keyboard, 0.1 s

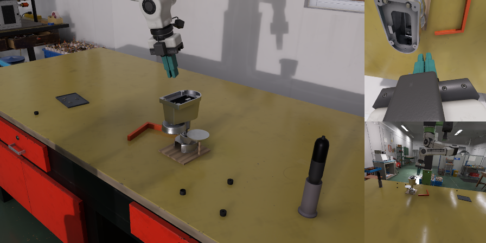R -25 335 1080, 23 97 9, -88 17 44, 6. Base. Camera 1346, 1 43 90, 100 -2 0

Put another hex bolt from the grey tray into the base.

> d13 f6 s8 i5 e3 l1 x6
